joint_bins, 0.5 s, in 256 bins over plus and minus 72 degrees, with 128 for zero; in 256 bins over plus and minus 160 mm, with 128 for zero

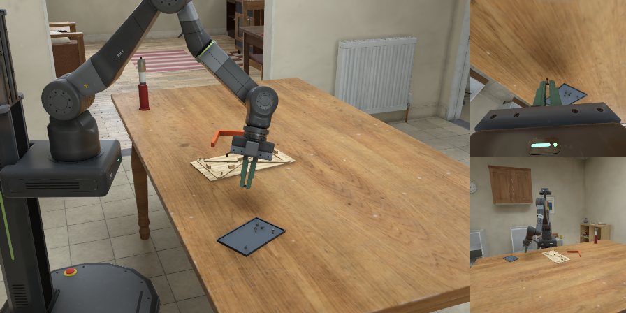R joints 9 54 79 -24 58 -74, 563 -219 830, -20 -32 -93, 97 -19 -14, 6. Torso joints 432. Base. Camera 491 -1420 1420, 3 92 -39, 100 -3 0

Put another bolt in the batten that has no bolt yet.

98 129 139 97 135 156 0 128 128 128 128
